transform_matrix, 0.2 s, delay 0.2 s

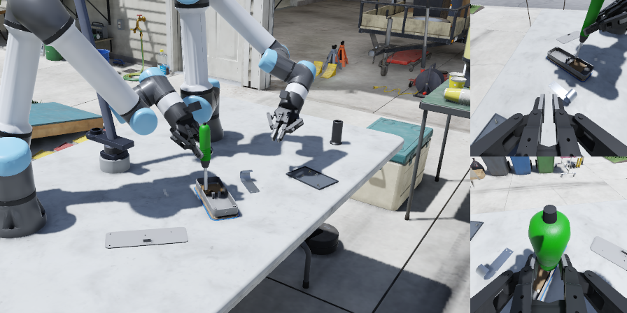R 371 1 161, 79 -12 -61, -15 -99 0, 31. L 473 269 151, 11 -82 -57, -99 -14 1, 12. Camera 1243 -1134 758, -51 76 -40, 83 56 2
right matrix: 0.600 -0.150 0.786 0.371 -0.090 -0.989 -0.120 0.001 0.795 0.001 -0.607 0.161; gripper: 0.031
left matrix: 0.082 -0.990 0.110 0.473 -0.560 -0.138 -0.817 0.269 0.825 0.005 -0.566 0.151; gripper: 0.012

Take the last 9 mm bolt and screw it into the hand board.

right matrix: 0.599 -0.150 0.786 0.368 -0.090 -0.989 -0.120 0.002 0.795 0.001 -0.606 0.157; gripper: 0.022
left matrix: 0.082 -0.990 0.111 0.473 -0.560 -0.138 -0.817 0.269 0.824 0.005 -0.566 0.151
